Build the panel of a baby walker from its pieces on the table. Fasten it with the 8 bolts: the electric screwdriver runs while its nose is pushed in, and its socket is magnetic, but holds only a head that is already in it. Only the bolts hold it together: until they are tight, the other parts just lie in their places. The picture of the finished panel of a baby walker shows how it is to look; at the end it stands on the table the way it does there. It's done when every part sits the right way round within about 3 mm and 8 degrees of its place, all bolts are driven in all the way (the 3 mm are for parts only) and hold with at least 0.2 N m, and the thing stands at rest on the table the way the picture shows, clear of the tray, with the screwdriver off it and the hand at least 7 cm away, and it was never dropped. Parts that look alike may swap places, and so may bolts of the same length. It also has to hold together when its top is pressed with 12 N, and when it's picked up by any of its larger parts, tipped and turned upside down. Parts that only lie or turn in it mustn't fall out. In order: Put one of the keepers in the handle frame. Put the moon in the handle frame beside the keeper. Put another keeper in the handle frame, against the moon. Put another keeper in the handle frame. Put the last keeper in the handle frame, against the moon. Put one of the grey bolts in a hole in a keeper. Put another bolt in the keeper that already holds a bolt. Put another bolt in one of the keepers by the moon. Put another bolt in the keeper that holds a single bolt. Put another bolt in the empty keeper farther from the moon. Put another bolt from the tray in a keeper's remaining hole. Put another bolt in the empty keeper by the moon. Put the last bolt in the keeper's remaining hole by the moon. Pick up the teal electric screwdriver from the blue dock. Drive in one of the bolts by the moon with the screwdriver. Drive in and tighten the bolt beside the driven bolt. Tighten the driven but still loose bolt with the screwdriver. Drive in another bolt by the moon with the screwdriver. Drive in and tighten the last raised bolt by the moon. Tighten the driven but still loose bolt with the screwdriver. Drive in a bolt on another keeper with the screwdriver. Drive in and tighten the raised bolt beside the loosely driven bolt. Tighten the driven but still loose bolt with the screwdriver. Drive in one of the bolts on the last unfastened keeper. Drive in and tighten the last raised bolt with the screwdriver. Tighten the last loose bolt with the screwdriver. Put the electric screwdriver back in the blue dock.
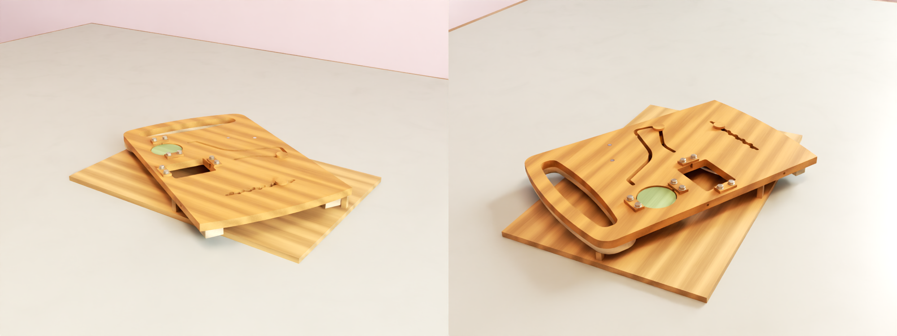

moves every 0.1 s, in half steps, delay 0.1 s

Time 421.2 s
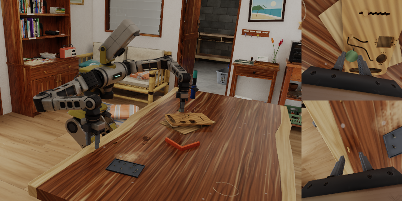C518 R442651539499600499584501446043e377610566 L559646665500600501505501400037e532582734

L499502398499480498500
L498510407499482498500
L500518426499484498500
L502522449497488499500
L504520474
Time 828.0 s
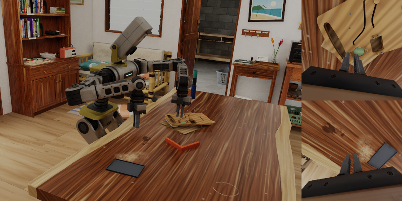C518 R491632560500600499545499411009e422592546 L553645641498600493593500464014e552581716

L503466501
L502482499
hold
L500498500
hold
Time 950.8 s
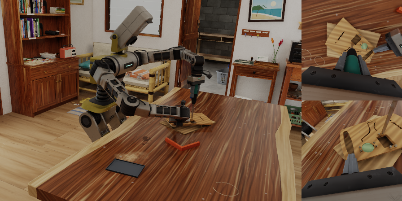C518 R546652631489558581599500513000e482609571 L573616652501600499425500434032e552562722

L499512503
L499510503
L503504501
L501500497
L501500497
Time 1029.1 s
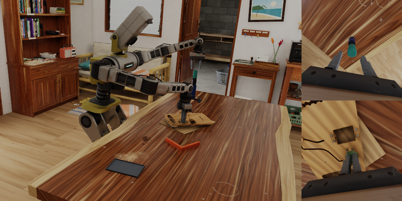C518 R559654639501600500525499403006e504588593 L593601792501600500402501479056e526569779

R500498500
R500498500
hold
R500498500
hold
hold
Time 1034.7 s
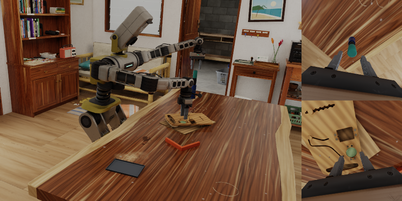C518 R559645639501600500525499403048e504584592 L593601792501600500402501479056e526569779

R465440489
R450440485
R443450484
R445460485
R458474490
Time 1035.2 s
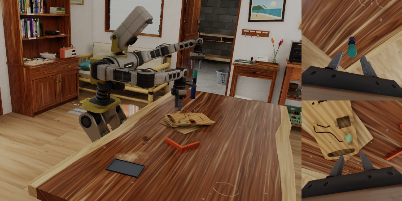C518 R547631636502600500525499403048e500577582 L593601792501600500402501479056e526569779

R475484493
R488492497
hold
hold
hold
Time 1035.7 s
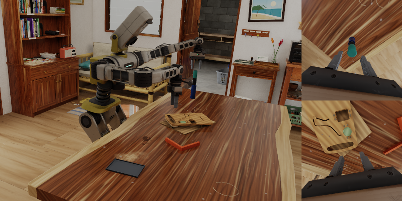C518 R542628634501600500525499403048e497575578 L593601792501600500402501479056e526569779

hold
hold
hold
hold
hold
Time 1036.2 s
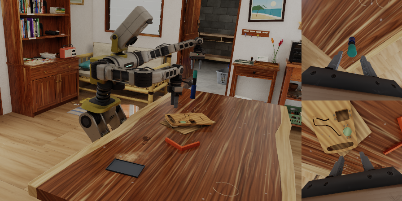C518 R542628634501600500525499403048e497575578 L593601792501600500402501479056e526569779

hold
hold
hold
hold
hold
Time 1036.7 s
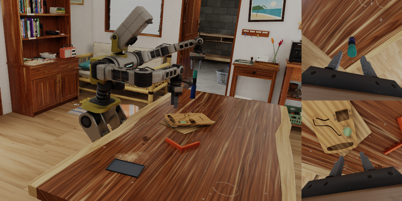C518 R542628634501600500525499403048e497575578 L593601792501600500402501479056e526569779

done
